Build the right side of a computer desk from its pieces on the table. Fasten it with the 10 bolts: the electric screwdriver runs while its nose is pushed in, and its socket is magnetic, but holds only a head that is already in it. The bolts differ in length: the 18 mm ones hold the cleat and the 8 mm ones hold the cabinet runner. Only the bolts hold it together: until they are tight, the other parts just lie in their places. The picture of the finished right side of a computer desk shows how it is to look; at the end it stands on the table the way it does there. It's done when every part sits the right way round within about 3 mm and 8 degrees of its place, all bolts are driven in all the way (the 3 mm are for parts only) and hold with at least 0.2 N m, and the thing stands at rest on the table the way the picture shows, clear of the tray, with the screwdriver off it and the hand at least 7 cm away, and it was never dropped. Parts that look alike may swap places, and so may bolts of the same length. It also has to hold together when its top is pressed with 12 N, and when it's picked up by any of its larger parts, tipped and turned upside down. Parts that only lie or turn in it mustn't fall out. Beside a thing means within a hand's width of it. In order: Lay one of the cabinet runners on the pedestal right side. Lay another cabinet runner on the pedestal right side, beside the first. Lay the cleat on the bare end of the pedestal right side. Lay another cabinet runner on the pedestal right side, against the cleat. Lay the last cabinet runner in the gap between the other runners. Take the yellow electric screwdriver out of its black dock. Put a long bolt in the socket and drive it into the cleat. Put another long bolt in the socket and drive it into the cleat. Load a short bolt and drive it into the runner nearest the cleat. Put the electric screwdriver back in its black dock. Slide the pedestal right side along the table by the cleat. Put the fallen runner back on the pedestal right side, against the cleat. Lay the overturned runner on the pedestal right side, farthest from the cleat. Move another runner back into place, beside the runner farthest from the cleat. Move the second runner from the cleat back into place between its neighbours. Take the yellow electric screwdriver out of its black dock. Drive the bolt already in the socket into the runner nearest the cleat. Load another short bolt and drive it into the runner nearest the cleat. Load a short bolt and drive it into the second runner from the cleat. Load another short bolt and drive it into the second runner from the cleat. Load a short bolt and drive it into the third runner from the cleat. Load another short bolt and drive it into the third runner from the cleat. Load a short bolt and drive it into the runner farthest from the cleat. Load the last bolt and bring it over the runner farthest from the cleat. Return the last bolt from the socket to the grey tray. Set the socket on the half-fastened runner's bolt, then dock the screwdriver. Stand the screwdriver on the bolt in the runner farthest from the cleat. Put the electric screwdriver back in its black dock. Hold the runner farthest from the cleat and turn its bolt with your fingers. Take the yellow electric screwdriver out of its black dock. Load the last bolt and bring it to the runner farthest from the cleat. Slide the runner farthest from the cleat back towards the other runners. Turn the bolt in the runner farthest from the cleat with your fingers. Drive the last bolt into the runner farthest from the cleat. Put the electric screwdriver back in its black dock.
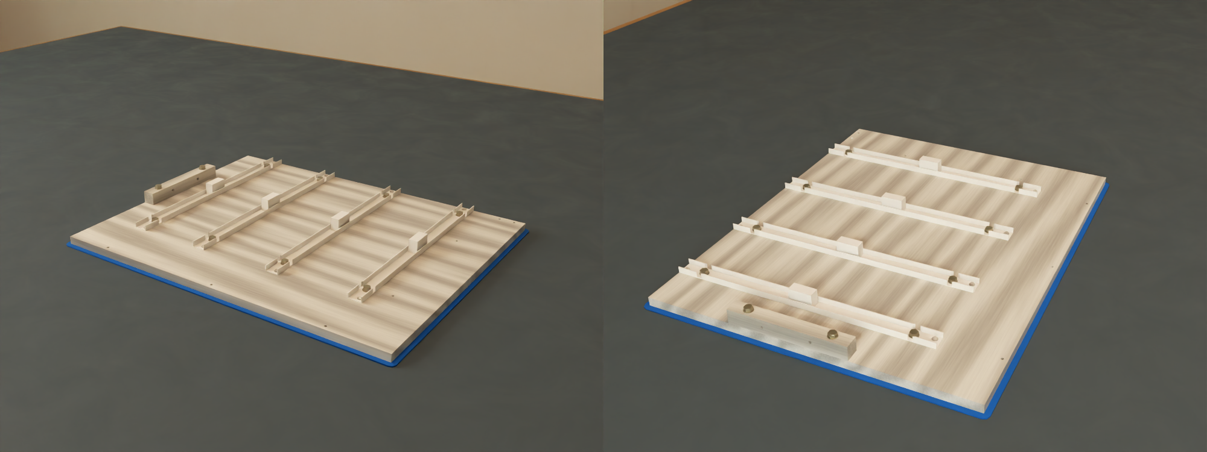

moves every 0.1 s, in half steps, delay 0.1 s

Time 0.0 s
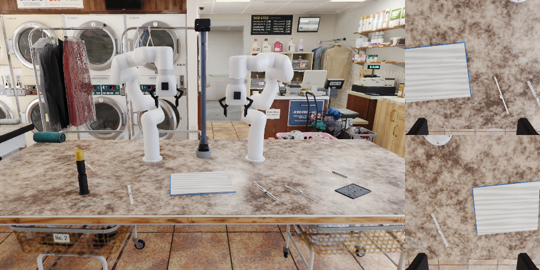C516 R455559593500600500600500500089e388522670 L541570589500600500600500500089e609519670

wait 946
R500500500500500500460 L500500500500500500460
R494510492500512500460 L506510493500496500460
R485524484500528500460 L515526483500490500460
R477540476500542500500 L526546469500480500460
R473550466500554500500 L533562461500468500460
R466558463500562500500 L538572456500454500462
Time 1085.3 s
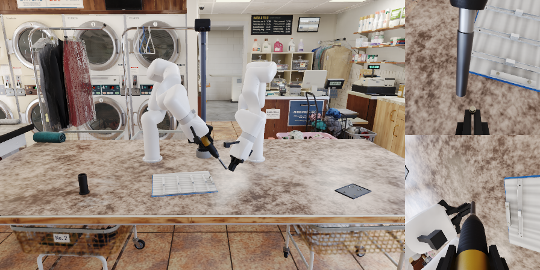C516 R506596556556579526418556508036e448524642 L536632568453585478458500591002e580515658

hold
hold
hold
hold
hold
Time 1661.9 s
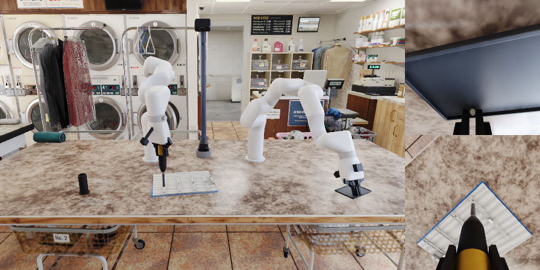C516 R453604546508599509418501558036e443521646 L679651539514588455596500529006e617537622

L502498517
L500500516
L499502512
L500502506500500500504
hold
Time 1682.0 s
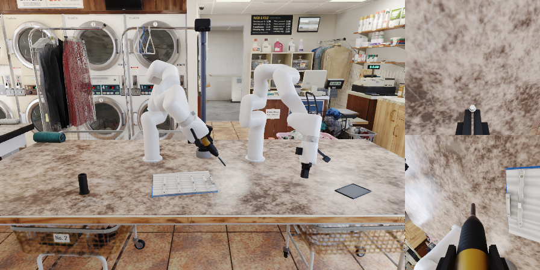C516 R505596557555575537418556509036e449527635 L620635553484595475493473404002e592518645

L428494515487566493500
L429492513485564492500
L426496514485564492500
R500498500500500498500 L428496515484566492500
L430496515483564494500
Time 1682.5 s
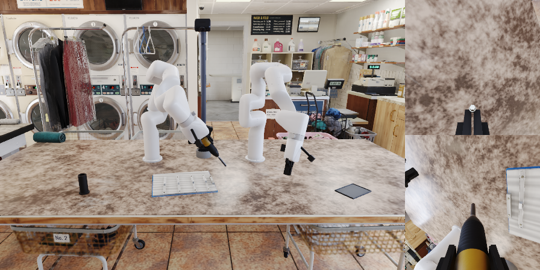C516 R505596557555575537418556509036e449527635 L600633557476594475437465430002e586516652

L430494515483564494500
L430496515482562491500
L428496515479564493500
L428496515479564493500
L433496514477562492500
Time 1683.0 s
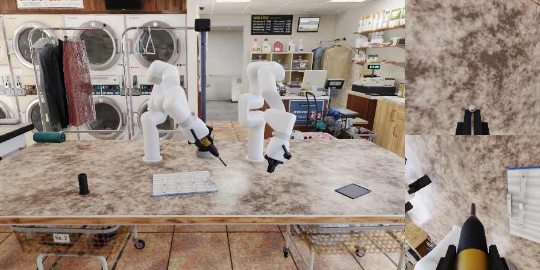C516 R505596557556574537418557509036e449527635 L581632562468592476408464485002e582515658

L428500517477562494500
L432500516477560494500
L433500514475558494500
L439500513477552494500
L445502513481546495500
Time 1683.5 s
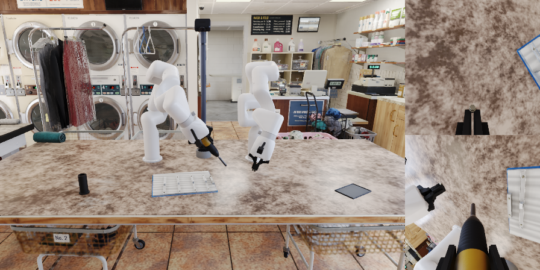C516 R505596557556574537418557509036e449527635 L562631566461589477415474545002e580515661

L448500510479544495500
L439502512474552496500
L435502512474552496500
L432502508477546494500
L442500500483534496500
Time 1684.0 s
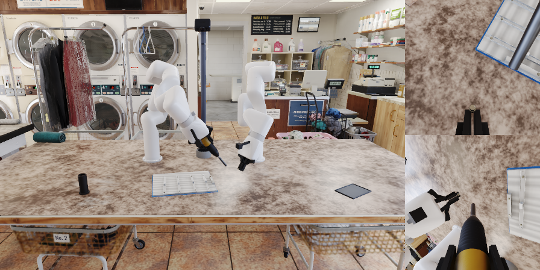C516 R505596557556574537418557509036e449527635 L546632569454586478444492583002e579515661

L458500494492516498500
L475500492
L487500495
hold
hold
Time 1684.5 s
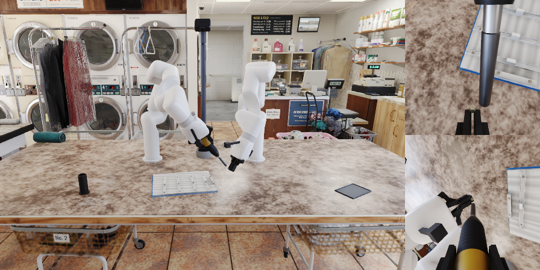C516 R505596557556574537418557509036e449527635 L536632568453585478458500591002e579515658

hold
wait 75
R501500494
R505504487
R508508485
R509508490
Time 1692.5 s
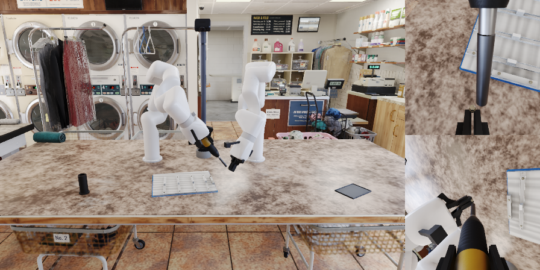C516 R506596555556574537418557509036e449528634 L536632568453585478457500590002e579515658

R505506495
R504504499 L500498500
R504502501
R503504503
R503502503 L500500500
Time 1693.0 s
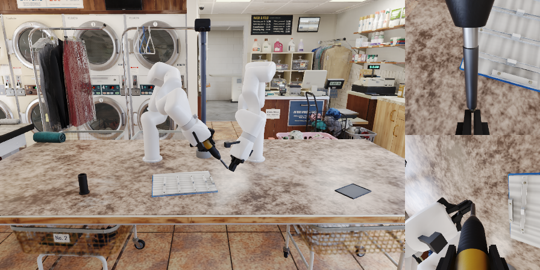C516 R508598554556574537418557509036e451530632 L536632568453585478457500590002e579515658

R505500503
R507498504
R507498504500502500500
R504498501507512504500
R504500501517522506500
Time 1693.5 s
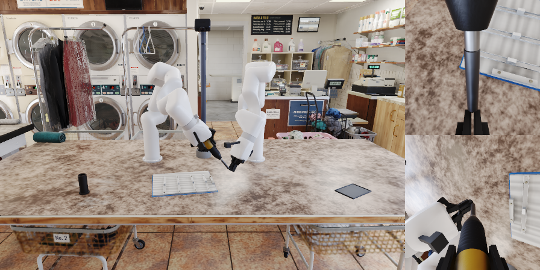C516 R508598555555575537418556509036e451529633 L536632568453586478457500590002e579515658

R502502500521528507500
R502500500521530507500
R502500500520530509500
R502498500520530509500e506500508
R502500500520530509500
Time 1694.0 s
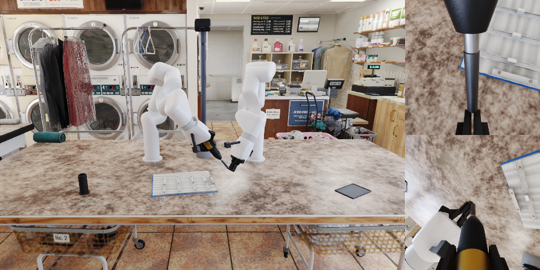C516 R509598554558573536419545538036e451529633 L536632568453585478457500590002e579515658

R502500500521528507500
R502500500521528507500
R501500502520530509500
R502498500520530509500
R502498500521530507500
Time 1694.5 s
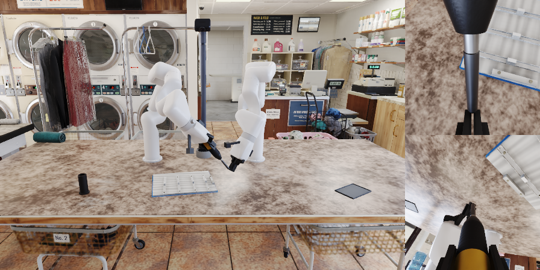C516 R509598554561572534431527567036e451529635 L536632568453585478457500590002e579515658

R500500500521530507500
R502500500520530509500
R502500500520528509500
R502500500521528507500
R500498500514518503500
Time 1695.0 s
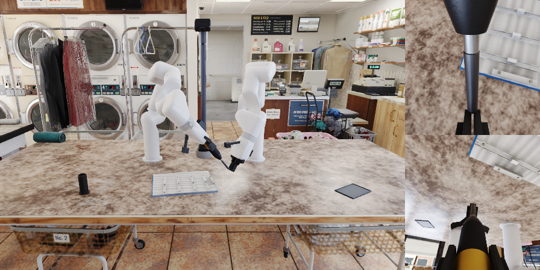C516 R509599554563572531451506587036e451528637 L536632568453585478457500590002e579515658

R500496500504506501500
hold
hold
hold
hold
hold
